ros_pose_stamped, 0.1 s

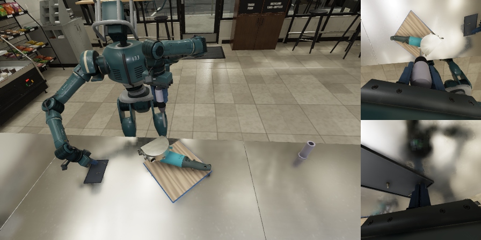R 450 -267 779, -28 31 -91, -74 -67 0, 2. L 493 177 1198, 0 0 -100, -53 -85 0, 38. Base. Camera 1115 197 1618, -74 7 -67, 14 99 -6
right_pose: {position: {x: 0.4497, y: -0.2670, z: 0.7788}, orientation: {x: -0.892, y: 0.398, z: 0.195, w: 0.086}}
right_gripper: {position: 0.0020}
left_pose: {position: {x: 0.4934, y: 0.1772, z: 1.1982}, orientation: {x: 0.961, y: -0.276, z: 0.002, w: 0.002}}
left_gripper: {position: 0.0377}
base: {forward: 0.0000, left: 0.0000, turn_left: 0.000}

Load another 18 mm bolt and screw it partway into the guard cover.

right_pose: {position: {x: 0.4507, y: -0.2660, z: 0.7919}, orientation: {x: -0.894, y: 0.393, z: 0.195, w: 0.089}}
right_gripper: {position: 0.0029}
left_pose: {position: {x: 0.4930, y: 0.1771, z: 1.1996}, orientation: {x: 0.961, y: -0.276, z: 0.002, w: 0.002}}
left_gripper: {position: 0.0001}
base: {forward: -0.0001, left: -0.0002, turn_left: 0.000}
